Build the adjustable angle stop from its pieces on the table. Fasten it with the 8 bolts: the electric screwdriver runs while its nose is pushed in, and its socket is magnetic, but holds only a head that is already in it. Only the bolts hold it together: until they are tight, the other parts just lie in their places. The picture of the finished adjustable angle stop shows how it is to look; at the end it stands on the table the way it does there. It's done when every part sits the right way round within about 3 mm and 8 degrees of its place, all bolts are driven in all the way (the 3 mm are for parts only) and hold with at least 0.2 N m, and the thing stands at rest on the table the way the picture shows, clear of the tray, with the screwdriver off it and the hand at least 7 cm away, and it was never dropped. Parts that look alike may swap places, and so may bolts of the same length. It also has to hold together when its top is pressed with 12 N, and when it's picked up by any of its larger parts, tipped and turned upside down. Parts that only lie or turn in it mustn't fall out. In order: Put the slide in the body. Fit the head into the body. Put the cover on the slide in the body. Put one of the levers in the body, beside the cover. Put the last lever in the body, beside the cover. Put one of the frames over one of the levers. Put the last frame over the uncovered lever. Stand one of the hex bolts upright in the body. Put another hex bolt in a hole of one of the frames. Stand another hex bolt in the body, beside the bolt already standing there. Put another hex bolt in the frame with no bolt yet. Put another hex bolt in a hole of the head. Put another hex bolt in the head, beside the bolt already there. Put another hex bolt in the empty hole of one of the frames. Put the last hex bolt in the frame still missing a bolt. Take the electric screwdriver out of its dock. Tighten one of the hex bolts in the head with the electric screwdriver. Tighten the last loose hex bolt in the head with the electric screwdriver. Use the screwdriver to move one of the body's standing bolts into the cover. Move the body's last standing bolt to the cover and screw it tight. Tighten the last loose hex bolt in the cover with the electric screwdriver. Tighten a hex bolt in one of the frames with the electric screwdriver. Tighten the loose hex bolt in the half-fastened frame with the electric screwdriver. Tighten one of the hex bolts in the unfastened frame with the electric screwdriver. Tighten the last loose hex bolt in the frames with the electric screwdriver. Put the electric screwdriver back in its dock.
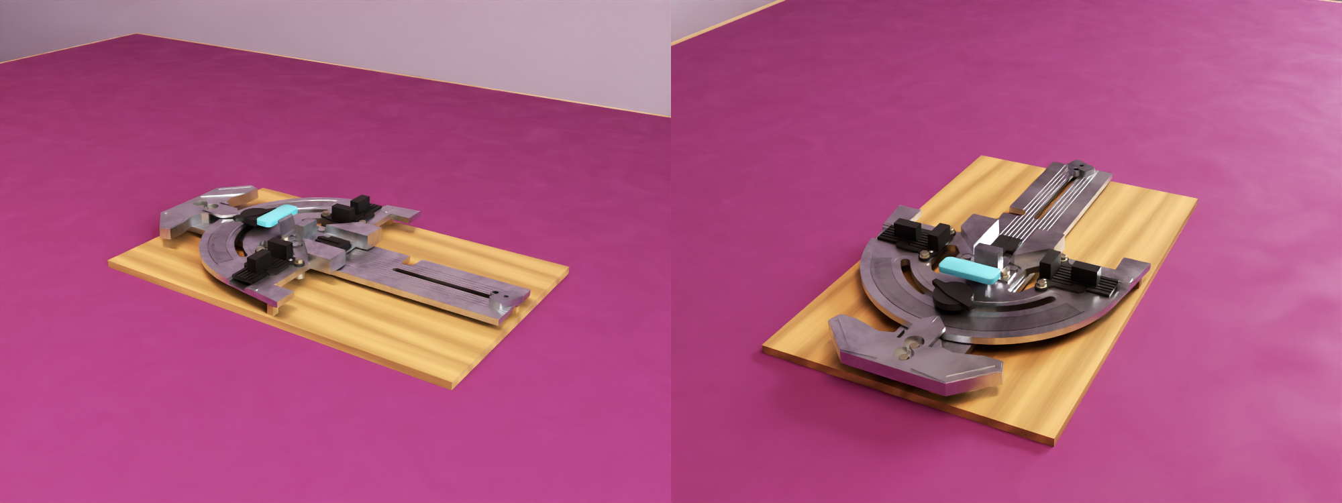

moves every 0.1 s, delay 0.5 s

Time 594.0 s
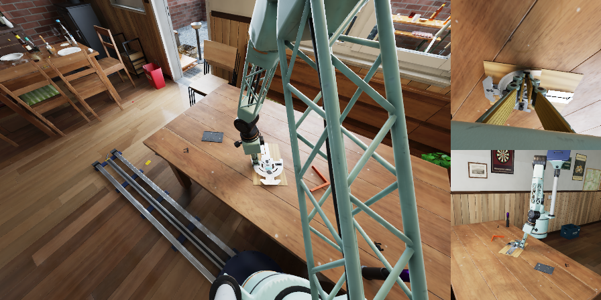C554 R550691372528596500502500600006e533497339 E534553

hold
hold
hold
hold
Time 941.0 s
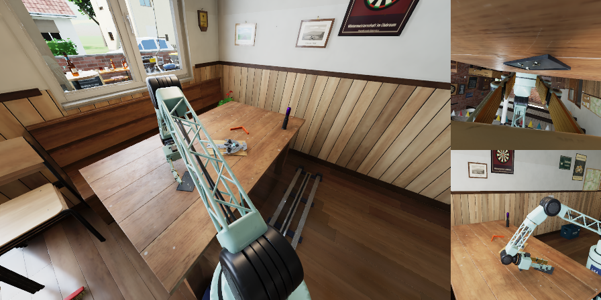C537 R446662400551529419585500553060e442544407 E444537

hold
hold
hold
hold
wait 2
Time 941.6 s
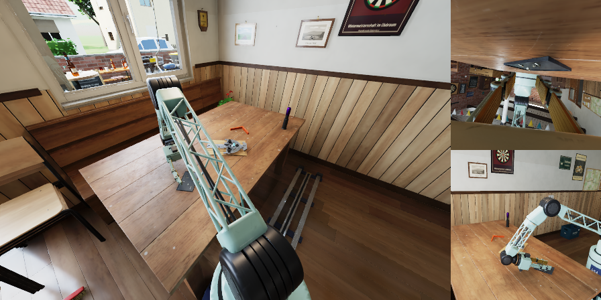C537 R446662400550529419585500552060e443544408 E444537

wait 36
R500500500500500500460
R501502499500500500460
R501505499500501500460
R501505499500501500460
R501502500500500500471
R501502499
R501505498
R501507498500501500500
R500505499
R500504500
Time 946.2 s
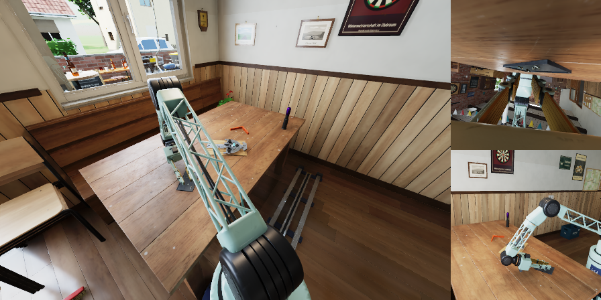C537 R447664400549529418586500552020e443545408 E444537

R500504500
R500504501
R500504500
hold
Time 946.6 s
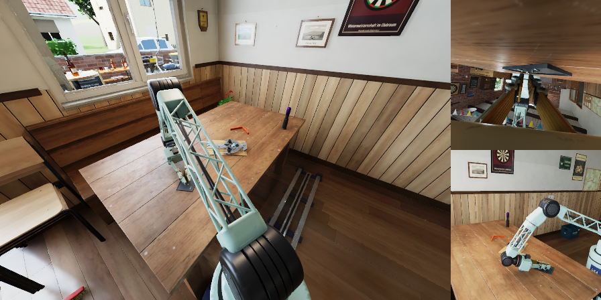C537 R447666399549529418586500551013e443547409 E444537

hold
hold
hold
hold
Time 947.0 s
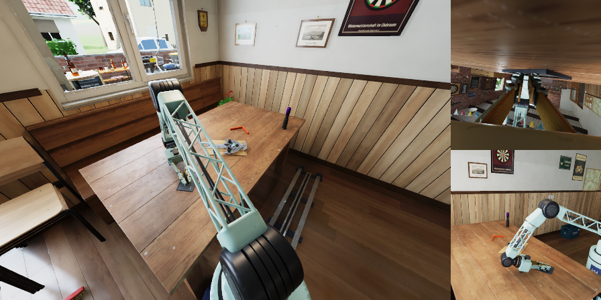C537 R447667399549529418586500551013e443548409 E444537

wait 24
R500503500501500500493
R500502500501500500493
R500501500501500501493
R501499500
hold
R500501500500500500500
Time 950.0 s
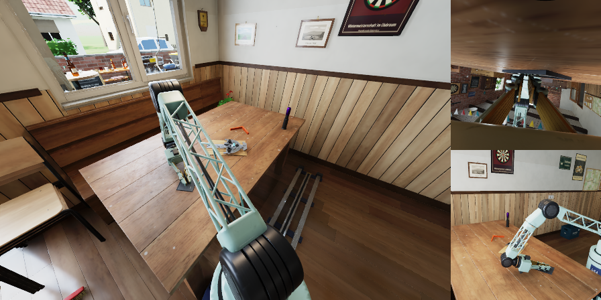C537 R447667399549529418586500551011e442548409 E444537

hold
hold
hold
hold
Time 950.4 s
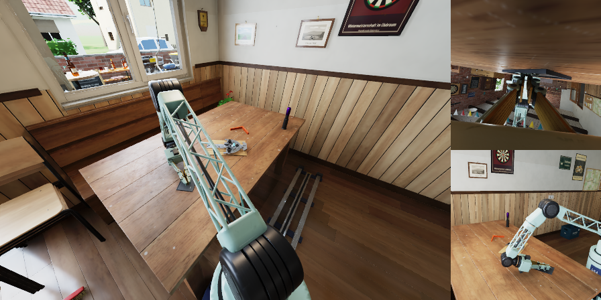C537 R447667399549530418586500551006e443547409 E444537

hold
hold
hold
hold
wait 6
